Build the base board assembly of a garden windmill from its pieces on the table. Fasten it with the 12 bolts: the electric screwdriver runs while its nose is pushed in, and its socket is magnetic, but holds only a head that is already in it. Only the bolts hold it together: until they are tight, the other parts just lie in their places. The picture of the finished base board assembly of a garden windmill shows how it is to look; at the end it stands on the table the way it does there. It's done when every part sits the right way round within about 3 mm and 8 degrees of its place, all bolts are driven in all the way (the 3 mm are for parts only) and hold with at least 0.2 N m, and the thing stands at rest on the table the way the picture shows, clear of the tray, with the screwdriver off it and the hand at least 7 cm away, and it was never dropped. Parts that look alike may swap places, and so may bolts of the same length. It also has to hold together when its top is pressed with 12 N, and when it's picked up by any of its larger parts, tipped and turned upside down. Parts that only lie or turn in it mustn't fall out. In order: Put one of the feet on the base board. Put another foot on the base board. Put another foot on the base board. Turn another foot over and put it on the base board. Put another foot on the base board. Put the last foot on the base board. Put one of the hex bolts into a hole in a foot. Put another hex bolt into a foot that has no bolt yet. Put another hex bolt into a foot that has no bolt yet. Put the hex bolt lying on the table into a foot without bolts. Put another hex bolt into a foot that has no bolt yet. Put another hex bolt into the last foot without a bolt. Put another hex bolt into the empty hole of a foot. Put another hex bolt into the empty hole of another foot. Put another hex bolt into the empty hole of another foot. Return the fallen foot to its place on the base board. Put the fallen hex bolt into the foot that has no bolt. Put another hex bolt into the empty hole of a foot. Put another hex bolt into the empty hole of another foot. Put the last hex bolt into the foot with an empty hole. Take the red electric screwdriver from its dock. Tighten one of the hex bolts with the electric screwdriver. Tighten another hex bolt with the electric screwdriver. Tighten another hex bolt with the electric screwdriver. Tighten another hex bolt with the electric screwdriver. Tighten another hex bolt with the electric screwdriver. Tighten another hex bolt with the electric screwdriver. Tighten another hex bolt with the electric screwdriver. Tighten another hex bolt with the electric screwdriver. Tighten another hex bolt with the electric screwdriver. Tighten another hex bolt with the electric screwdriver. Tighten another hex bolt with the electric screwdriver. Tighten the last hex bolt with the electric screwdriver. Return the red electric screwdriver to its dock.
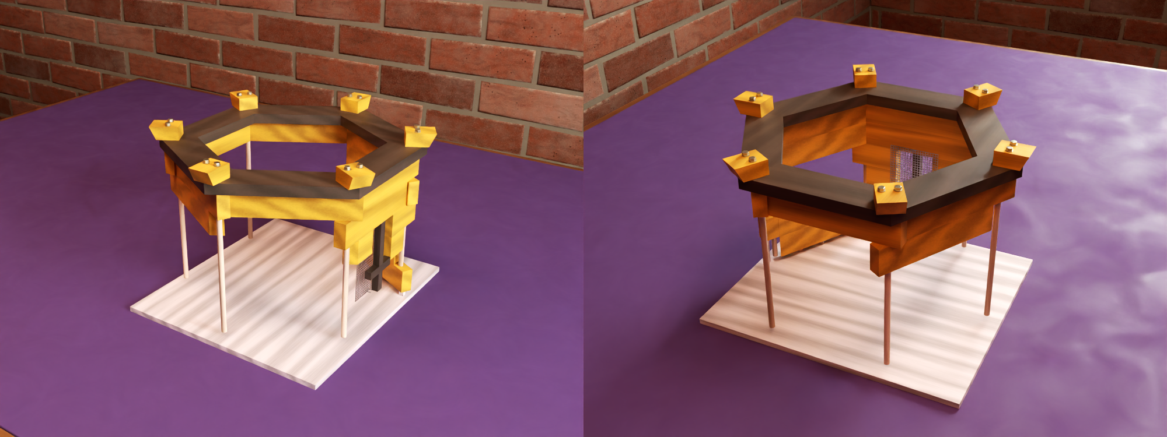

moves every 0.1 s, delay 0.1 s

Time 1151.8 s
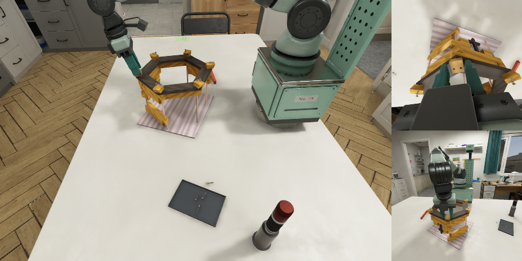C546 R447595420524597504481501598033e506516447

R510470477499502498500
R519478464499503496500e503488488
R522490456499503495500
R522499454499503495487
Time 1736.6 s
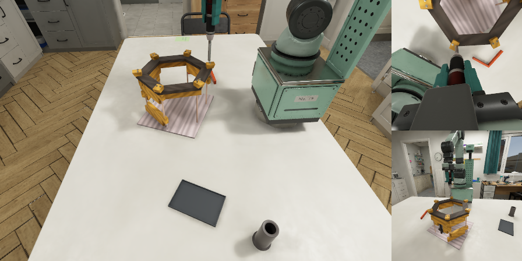C546 R513560435500600499425501566030e583460427

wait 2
R500500500
hold
R500501500
hold
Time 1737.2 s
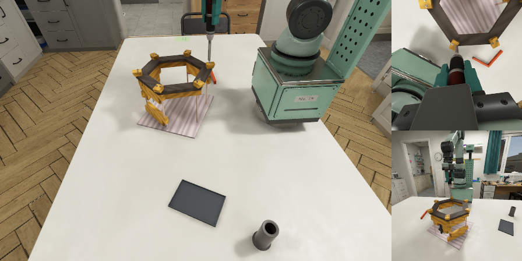C546 R513560435500600499425501567030e583460427

R500500501
R500499500
hold
hold
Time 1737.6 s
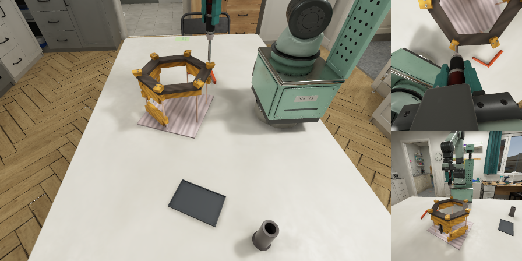C546 R513560435500600499425501567030e583460427

hold
hold
hold
hold
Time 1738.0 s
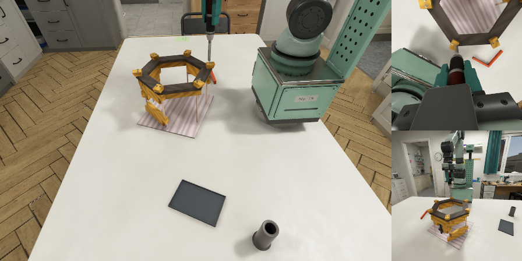C546 R513560435500600499425501566030e583460427

hold
hold
hold
hold
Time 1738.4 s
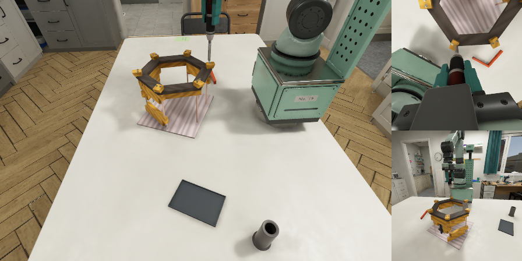C546 R513560435500600499425501566030e583460427

hold
hold
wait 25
R500498501
R501498501
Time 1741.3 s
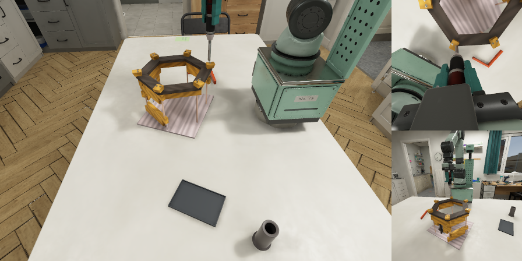C546 R513560435500600499425501566030e583460427

hold
R501499501
R501500501
hold
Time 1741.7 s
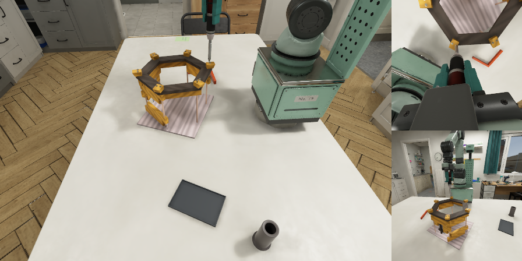C546 R514560436500600499425501566030e583460427

R500501500
hold
R500501500
R500499500
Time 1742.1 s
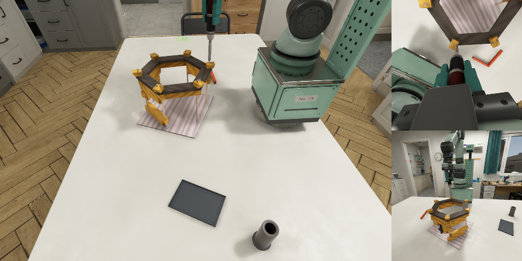C546 R514560436500600499425501567030e583460427

hold
hold
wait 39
R500499499
hold
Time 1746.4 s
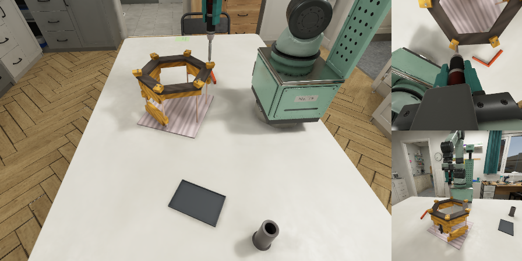C546 R514560436500600499425501566030e583460427

R499498499
R499498499
R500500499
hold
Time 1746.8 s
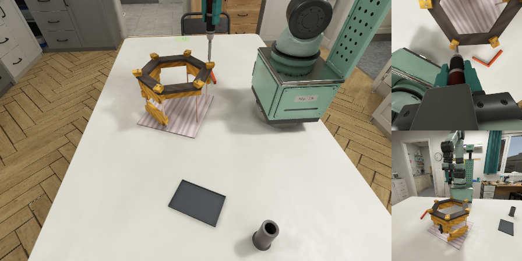C546 R513560435500600499425501567030e583460427

R500501500
hold
R500501500
R500499500
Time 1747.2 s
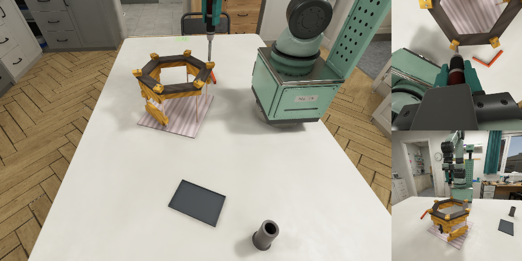C546 R513561435500600499425501566030e583460427

hold
hold
hold
hold
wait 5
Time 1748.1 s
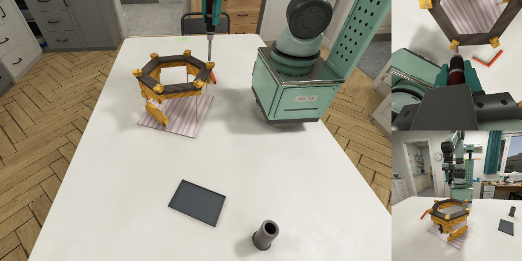C546 R513561435500600499425501566030e583460427

hold
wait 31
R500501500
R500503500
R500504500
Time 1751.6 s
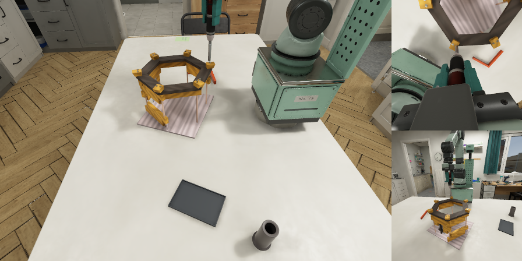C546 R513561435500600499425501567030e583460427

R500504500
R500504500
hold
hold
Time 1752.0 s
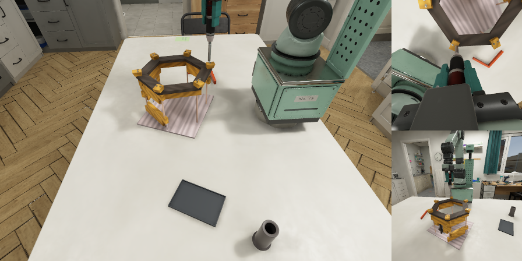C546 R513562435500600499425501567030e582460428

R501504500
hold
hold
R500503500
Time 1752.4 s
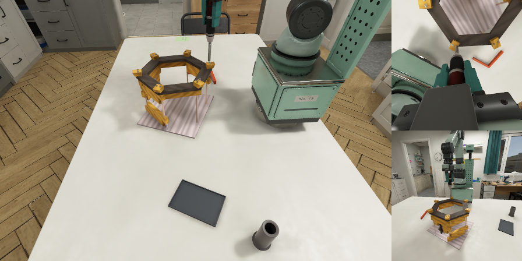C546 R513562435500600499425500566030e582460428

hold
hold
R501504500
hold
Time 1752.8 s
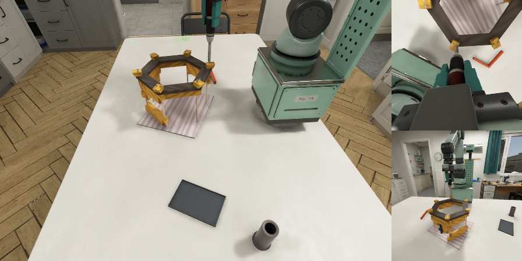C546 R513562435500600499425501566030e582460428

hold
hold
hold
R500504500
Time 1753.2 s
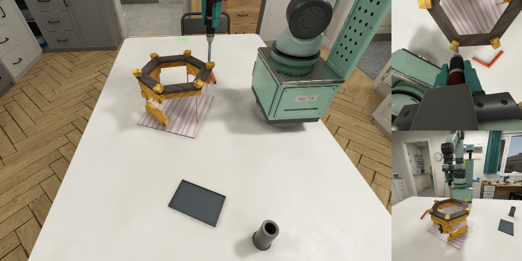C546 R513562435500600499425500566030e582460428

hold
hold
hold
hold
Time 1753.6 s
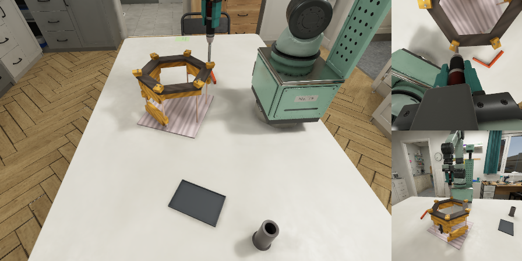C546 R513562435500600499425501566030e582461428

R501504500
hold
hold
hold
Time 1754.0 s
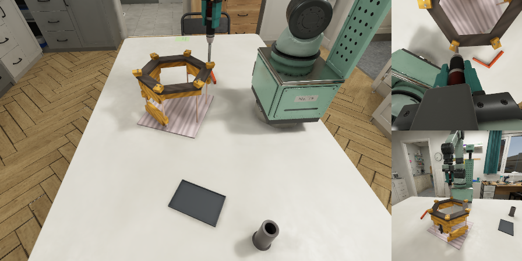C546 R513563435500600499425500566030e582461428

hold
R500504500
hold
hold
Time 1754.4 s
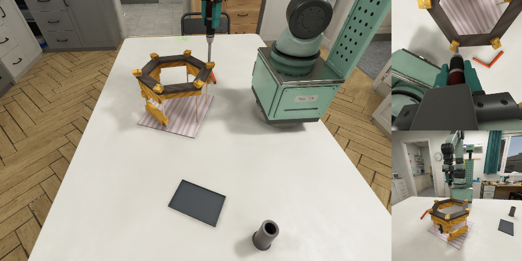C546 R513563435500600499425501566030e582461428

hold
hold
hold
hold
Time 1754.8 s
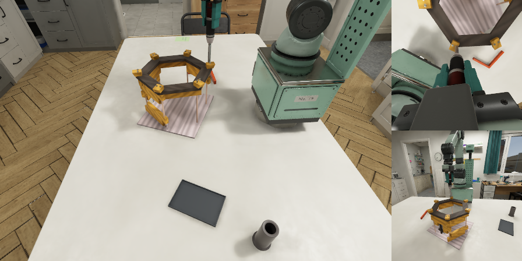C546 R513563435500600499425501566030e582461428

R501504500
hold
hold
hold
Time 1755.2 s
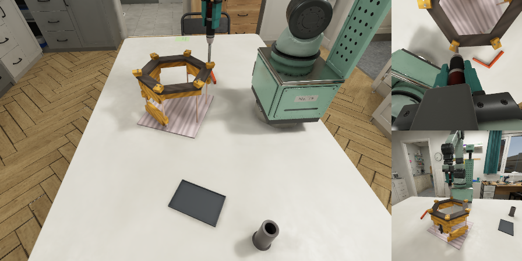C546 R513563435500600499425500566030e582461428

hold
R500504500
hold
hold
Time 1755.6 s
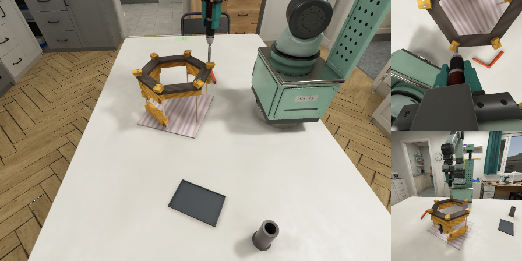C546 R513563435500600499425501566030e581461428

hold
hold
hold
hold
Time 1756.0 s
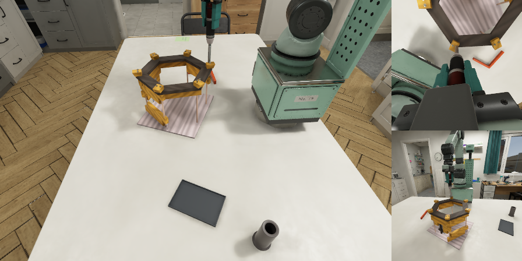C546 R513563435500600499425501566030e581461428

R501504500
hold
hold
hold
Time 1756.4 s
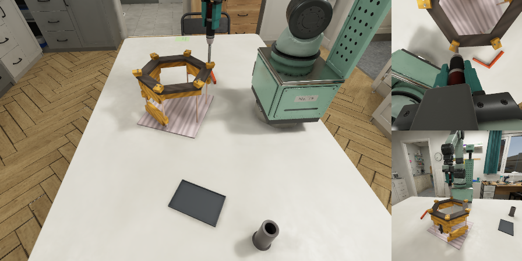C546 R513564435500600499425500566030e581461428

R500504500
hold
hold
hold
hold
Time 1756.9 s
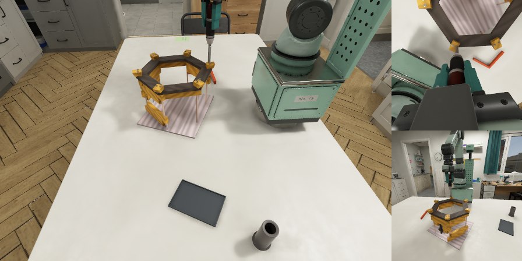C546 R513564435500600499425501566030e581461428

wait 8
R501502501
R501500501
R500499501501499500500
R500498501501497500500
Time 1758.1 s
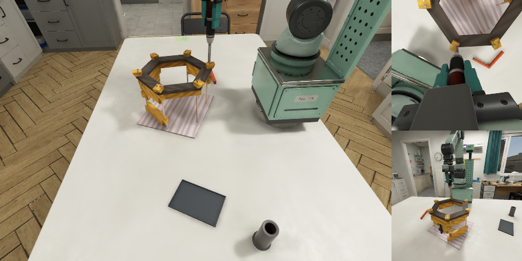C546 R513563435500600499425501566030e582461428

R501498501
R501497501501498500500
R500496501
R500495501501499499500
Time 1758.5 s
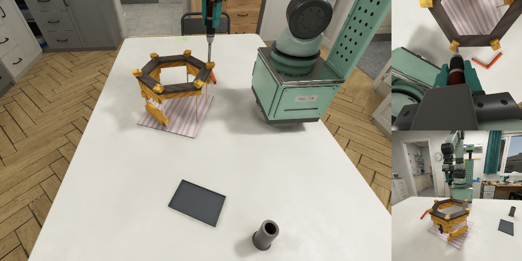C546 R513562435499600499423500563030e582460428

hold
hold
R500499499
hold
R500499500
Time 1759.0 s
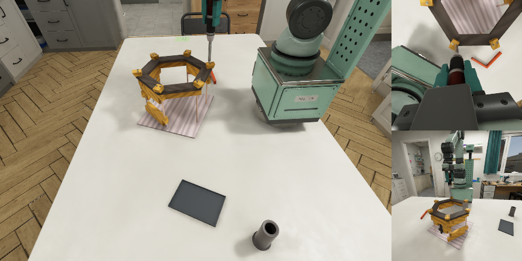C546 R514561435500600500422500563030e583460427

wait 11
R500498500
R500494500
R500492498
R500493494500503500500
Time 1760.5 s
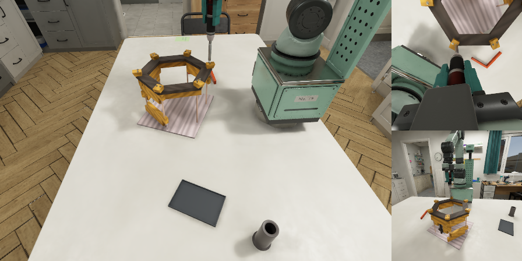C546 R514560435500600500422500563030e583460427

R501496492500504500500
R501500493500503501500
R501502495
hold
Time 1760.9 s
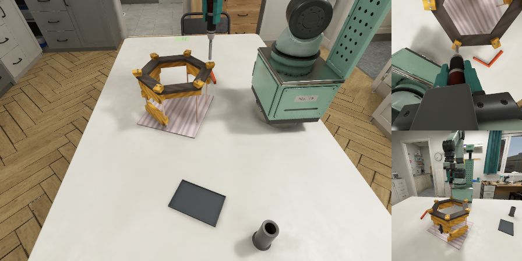C546 R514559432500600500425500566030e585460427

hold
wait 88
R500500499
R500501499
R500501498
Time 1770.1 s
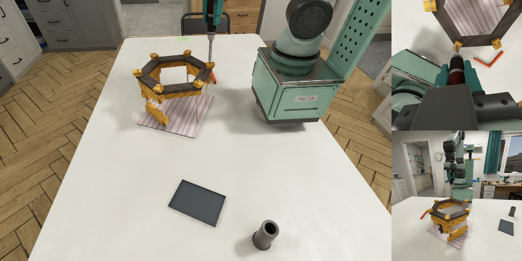C546 R514559432499600500425500566030e585460427

R500501499
hold
R500500500
R500500500
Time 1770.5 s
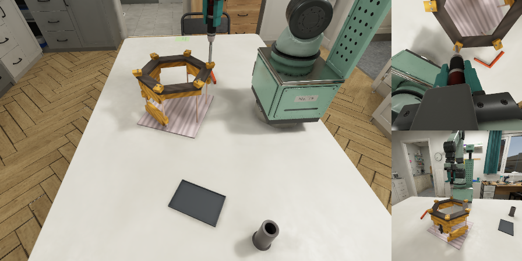C546 R514560431499600500425500566030e584460427

R500501500
R500501500
R500499500
hold
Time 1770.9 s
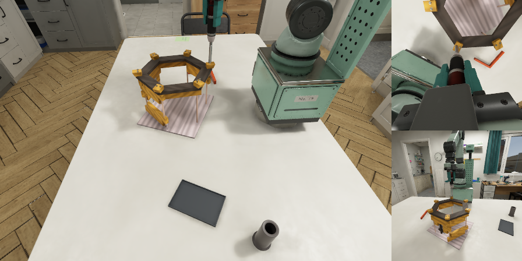C546 R514560431500600500425500566030e584460427

hold
hold
hold
hold
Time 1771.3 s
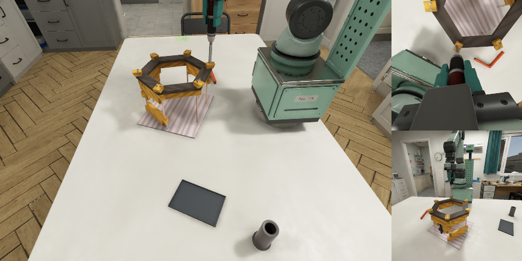C546 R514560431499600500425500566030e584460427

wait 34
R500500500
R500502500
R500504500
R500505500
hold
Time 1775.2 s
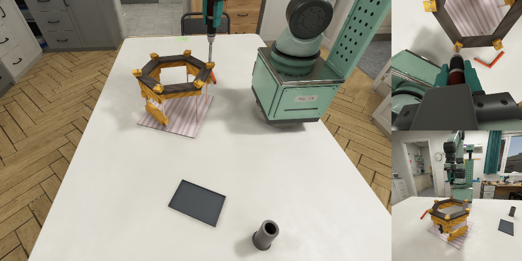C546 R514561431499600500425500566030e584460427

hold
R501503499
R500504499
hold
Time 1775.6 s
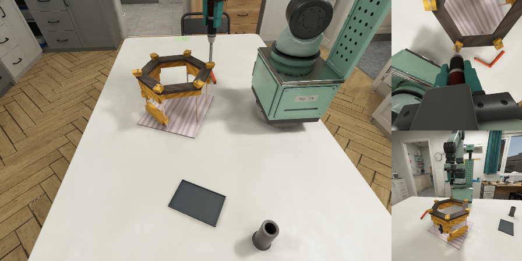C546 R514561431500600500425500566030e584460427

R500503500500500500500
R500503499
R500504500
hold
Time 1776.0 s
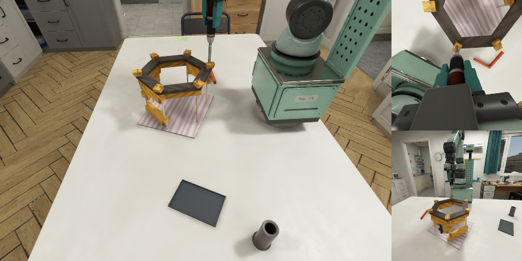C546 R514561432499600501425499566030e584460427

hold
R500504498
hold
hold
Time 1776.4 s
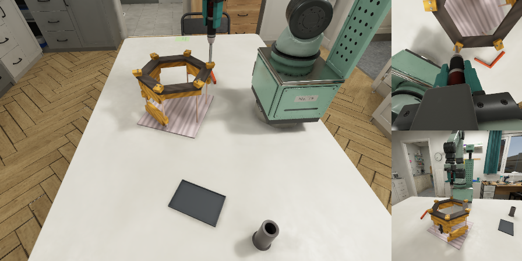C546 R514562431500600500425500566030e583460427

hold
hold
R501504499
hold
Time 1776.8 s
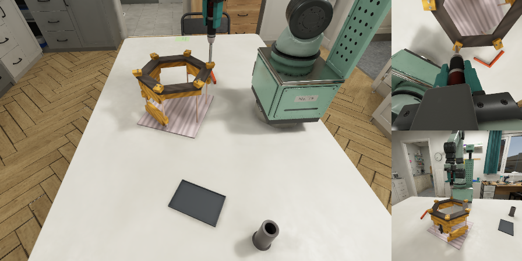C546 R514562431500600500425500566030e583460427

R500504500
hold
hold
hold
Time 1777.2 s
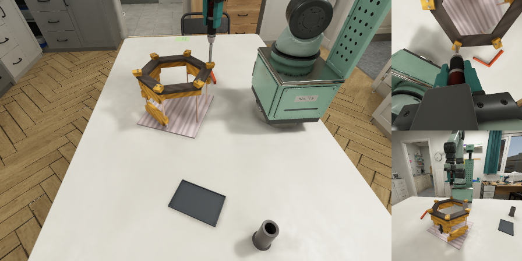C546 R514562432500600501425499566030e584460427

hold
hold
hold
R501505498
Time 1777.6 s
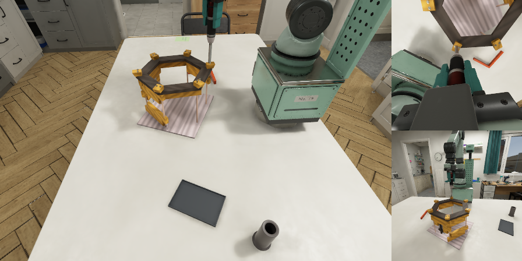C546 R514562432500600501425499566030e584460427

hold
R499504500
hold
R500503500
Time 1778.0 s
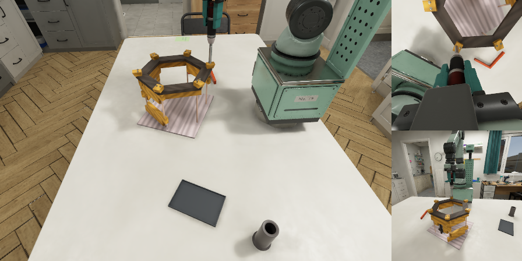C546 R514562431500600499425500566030e583460427

hold
R500504500
hold
hold
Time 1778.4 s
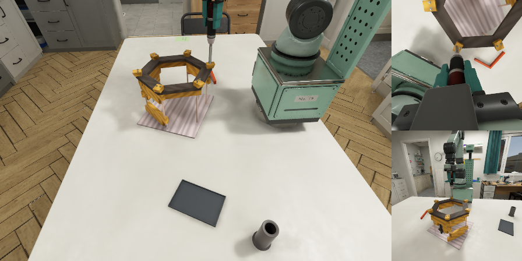C546 R514562431500600500425500566030e583460427

hold
R501504500
hold
hold
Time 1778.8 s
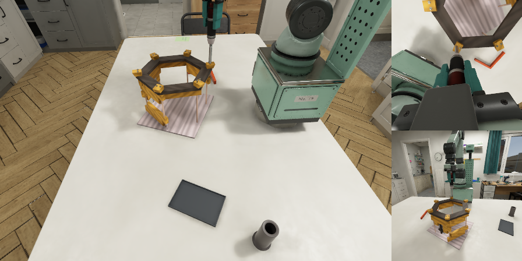C546 R514562431500600500425500566030e583460427

R500504500
hold
hold
hold
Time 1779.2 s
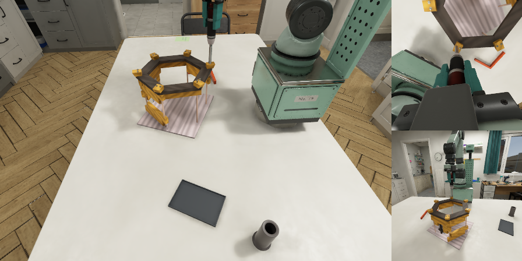C546 R514563431500600500425500566030e583460427

R500504500
hold
hold
R501504500
